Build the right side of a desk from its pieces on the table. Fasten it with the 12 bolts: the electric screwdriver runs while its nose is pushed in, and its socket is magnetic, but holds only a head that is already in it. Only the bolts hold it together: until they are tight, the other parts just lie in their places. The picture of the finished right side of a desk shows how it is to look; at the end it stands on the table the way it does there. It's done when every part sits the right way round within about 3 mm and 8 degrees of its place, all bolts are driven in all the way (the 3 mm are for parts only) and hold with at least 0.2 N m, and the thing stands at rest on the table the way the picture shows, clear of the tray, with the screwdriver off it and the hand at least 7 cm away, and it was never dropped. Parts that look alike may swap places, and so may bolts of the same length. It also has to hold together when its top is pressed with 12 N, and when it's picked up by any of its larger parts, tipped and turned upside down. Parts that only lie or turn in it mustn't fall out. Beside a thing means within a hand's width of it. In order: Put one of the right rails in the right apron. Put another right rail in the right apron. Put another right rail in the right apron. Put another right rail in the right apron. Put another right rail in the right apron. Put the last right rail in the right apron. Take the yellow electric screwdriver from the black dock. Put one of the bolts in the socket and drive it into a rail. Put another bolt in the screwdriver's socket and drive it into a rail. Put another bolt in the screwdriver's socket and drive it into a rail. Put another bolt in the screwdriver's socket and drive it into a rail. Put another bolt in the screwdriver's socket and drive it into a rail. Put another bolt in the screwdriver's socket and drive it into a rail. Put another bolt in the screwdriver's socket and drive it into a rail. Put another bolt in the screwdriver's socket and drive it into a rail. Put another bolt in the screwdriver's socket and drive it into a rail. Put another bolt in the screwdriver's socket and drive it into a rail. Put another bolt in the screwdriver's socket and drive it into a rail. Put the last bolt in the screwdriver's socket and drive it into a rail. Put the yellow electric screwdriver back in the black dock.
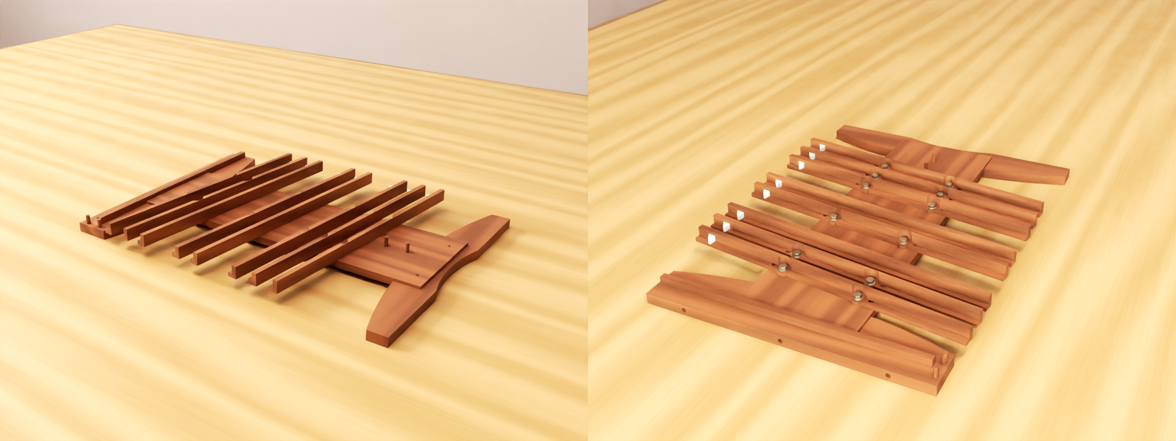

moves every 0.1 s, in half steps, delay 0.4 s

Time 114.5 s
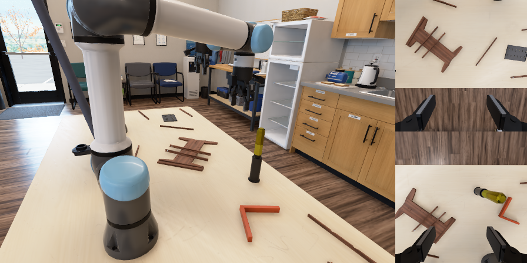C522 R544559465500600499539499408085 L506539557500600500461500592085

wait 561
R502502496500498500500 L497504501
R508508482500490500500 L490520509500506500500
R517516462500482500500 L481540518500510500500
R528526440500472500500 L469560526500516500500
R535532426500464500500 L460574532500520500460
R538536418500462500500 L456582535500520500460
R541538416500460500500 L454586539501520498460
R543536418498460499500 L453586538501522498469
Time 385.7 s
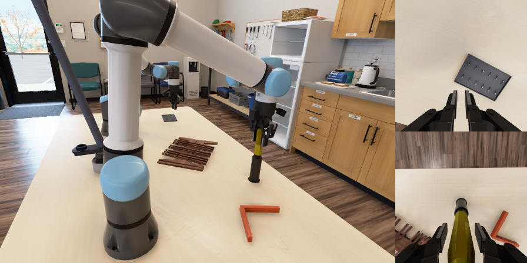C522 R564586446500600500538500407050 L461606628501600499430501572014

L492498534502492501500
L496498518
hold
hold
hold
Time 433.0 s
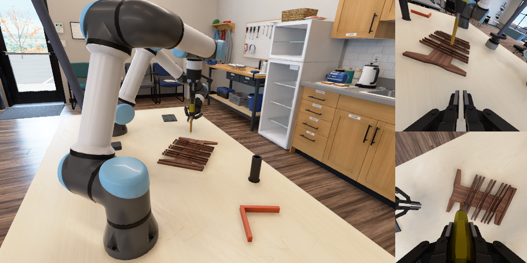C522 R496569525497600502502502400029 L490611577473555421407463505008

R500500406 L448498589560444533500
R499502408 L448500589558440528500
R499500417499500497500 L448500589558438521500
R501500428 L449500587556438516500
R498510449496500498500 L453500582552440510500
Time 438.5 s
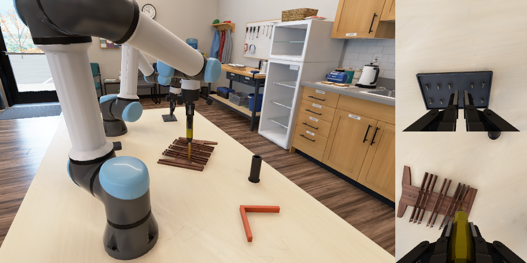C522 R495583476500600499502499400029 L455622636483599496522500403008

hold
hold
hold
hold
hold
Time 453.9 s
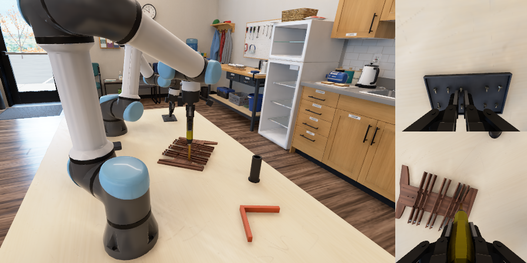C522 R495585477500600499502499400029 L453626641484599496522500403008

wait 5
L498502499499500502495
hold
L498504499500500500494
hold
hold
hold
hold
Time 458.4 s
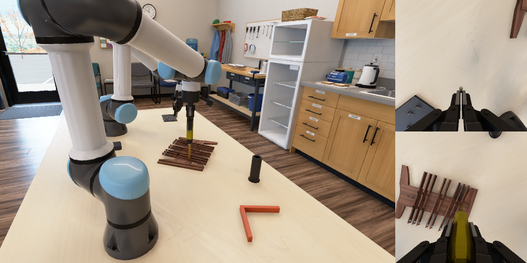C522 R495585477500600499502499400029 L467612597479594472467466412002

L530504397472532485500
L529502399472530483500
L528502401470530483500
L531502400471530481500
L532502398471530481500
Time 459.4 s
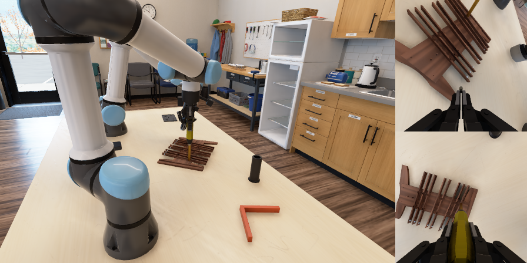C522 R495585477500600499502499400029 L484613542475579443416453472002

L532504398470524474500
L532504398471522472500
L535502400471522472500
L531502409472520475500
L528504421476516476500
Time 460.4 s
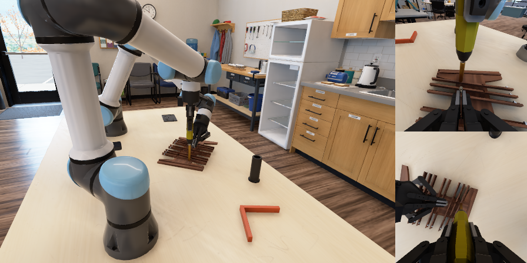C522 R495585477500600499502499400029 L500614490474557422404496528002

L500512500
R500508500 L500506500
L498506499
hold
L500504500
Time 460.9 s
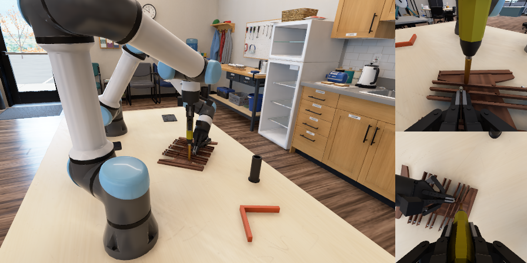C522 R495585477500600499502499400029 L501620486475554420404500529002

hold
hold
hold
hold
hold
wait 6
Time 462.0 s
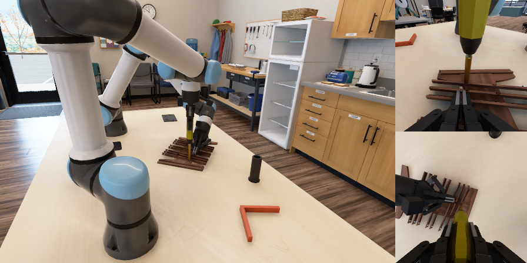C522 R495585477500600499502499400029 L501621486476554419404500529002

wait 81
R498500499
R499486497
R498474495
R499462497
R500444515
R498428534
R498424554 L498492504
R500430570 L499476508
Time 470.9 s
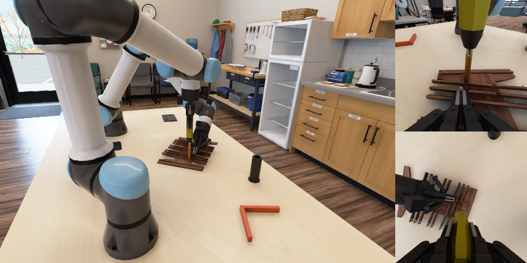C522 R495582476500600500502500400029 L501621486476554419404500529002

R503442582 L500474530498500499500
R505450592 L498484560496502500500
R505462598 L495494581492502503500
R505472603 L494498589494502504500
R502482604502500501500 L493500595494502504500
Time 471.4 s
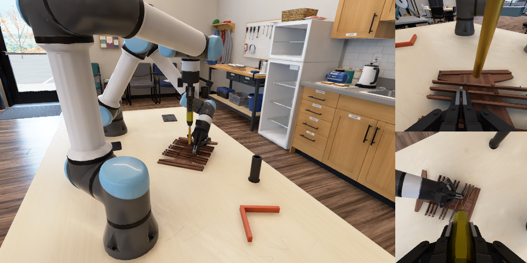C522 R495565487500600500502499400029 L501619487476554420404500529002

R503488602 L493498595492502503500
R504496605502500501500 L493498595492500503500
R505506603 L493500595494500504500
R503518597502500501500 L495500596494502504500
R503528589 L494498593492502503500
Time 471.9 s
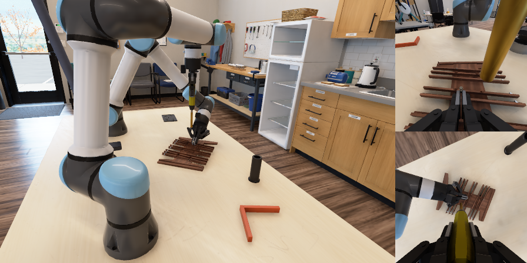C522 R496555513500600499502499400029 L500616508475550417404501529002

R503530573 L494498589492502503500
R504528556 L494498583494502504500
R503520538 L494498567495502502500
R500516526 L494498559
R500506515 L496500544497502501500
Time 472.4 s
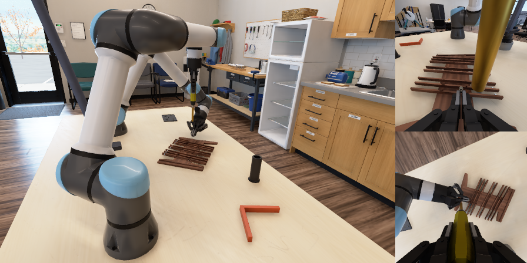C522 R497558540499600500502500400029 L498616534475543414404501528002

L499500532497502501500
L498500519
hold
hold
hold
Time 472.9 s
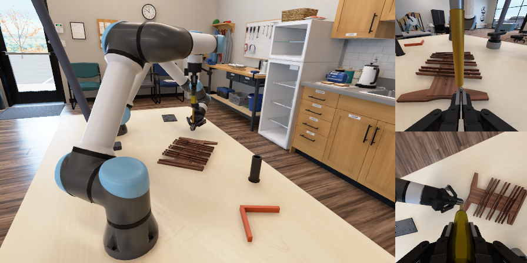C522 R497564551500600500502500400029 L496615552474539412404501529002

hold
hold
hold
hold
hold
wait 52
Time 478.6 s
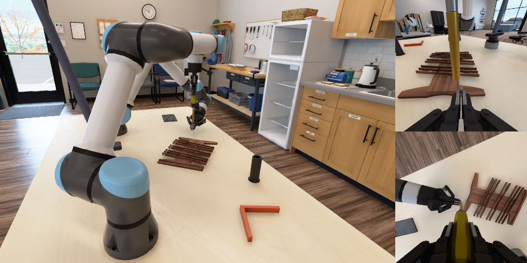C522 R497564551500600500502500400029 L496615554473539412404500530002

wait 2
R500500500500498500500
R497504501500488500500
R496508500500474500500
R491512500500464500500
R491514500502460501500
R496514500502462501500
R500510500500470500500
R500506500500480500500
R500502500500488500500
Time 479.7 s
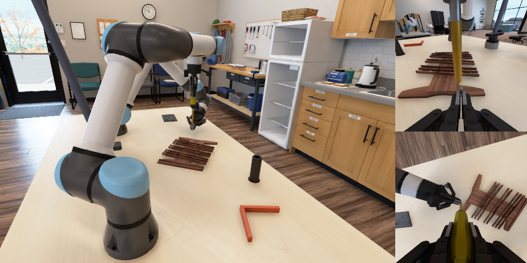C522 R496566551499600500519500402029 L496615554473539412404500530002

hold
R500498500500498500500
hold
hold
hold
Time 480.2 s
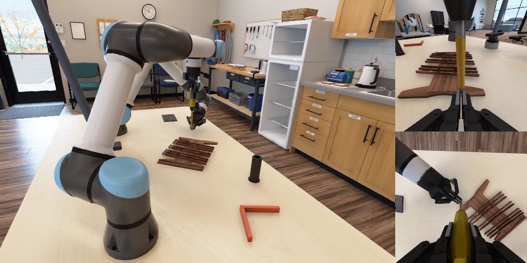C522 R496569551499600500543501410029 L496615554473539412404500530002

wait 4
R500500500
R500502500
R500502500
R501502498
R501502498
R500502500
R500502500
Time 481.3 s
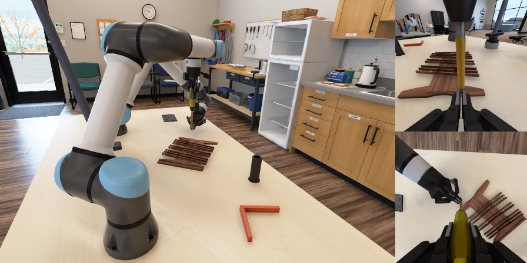C522 R496569551499600500544501410029 L496615554473539412404500530002

R500502500
hold
R500502500
hold
hold
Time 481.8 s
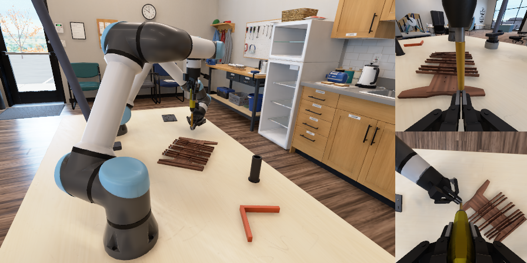C522 R496570551499600500543501410029 L496615554473539412404500530002

hold
R500500500
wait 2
R500502500
hold
R500500500 L502498501
hold
L500498500
hold
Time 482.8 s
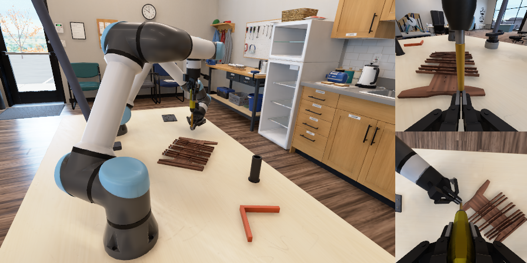C522 R496571551499600500543501410029 L496616554473539412404500530002

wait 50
L500500500499500502514
L500500500499500502508
hold
hold
L499500502
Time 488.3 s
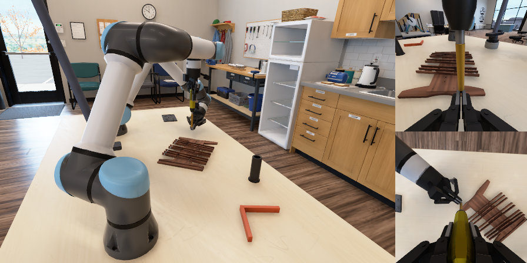C522 R496570551499600500543501410029 L496616554473539412404500530002

R498492490 L502492514
R495488476 L507484529
R489488451 L505480544505498504500
R485498426 L499480552513494515500
R480500411 L484488561528484530500
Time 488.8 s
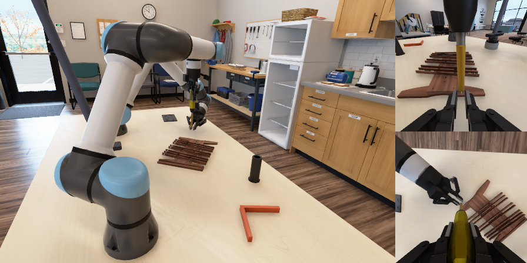C522 R496571551499600500543501410029 L496615554473538412404500530014

R479502403 L466498572544476543495
R478502401 L455504578554468552500
R478502401498500499500 L451504581559460554500
R477500398 L448504584562454553500
R479498399 L447504586562450547500
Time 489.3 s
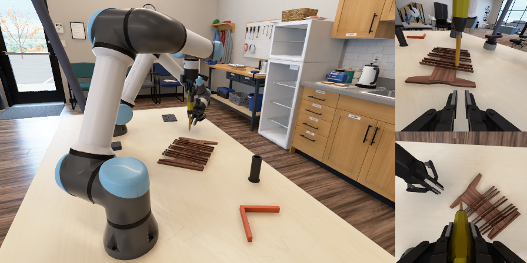C522 R492570535499600501544501410029 L496611566473545415404485523014

R478498401498500499500 L447504586562446543500
R478500401 L446502588561442540500
R480500411 L450500585559440535500
R481500419 L450498585559434530500
R485508439 L450498583558432523500
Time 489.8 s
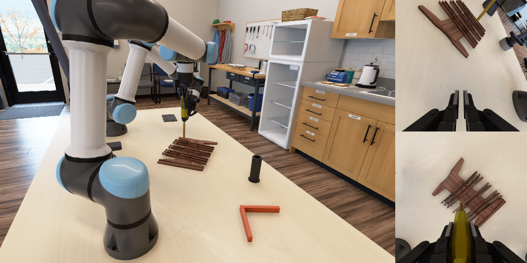C522 R486571508500600501544501410029 L482612589475572435424444467008

R491518457 L451498581557432519500
R497520477498500499500 L454500576553436513500
R499518493 L458504567547442508500
R500510500 L466512553536454503500
L472520538528466501500
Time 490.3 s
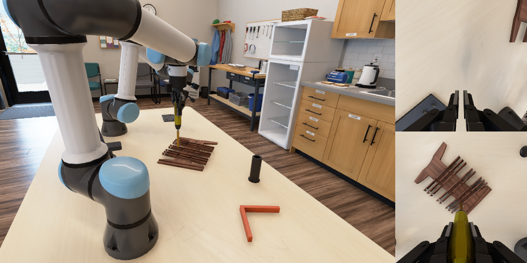C522 R481572485500600501544501410029 L468612612479592465480462410008

L482532521517482501500
R500498500 L490540509506494501500
L493536501
L495524498
L499512497
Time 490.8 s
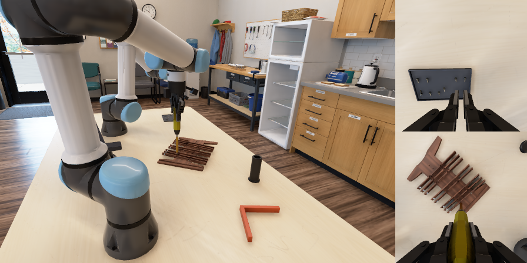C522 R481577482500600500544500410029 L458614629484598492530497405008

L501504498
hold
L500500500
hold
hold
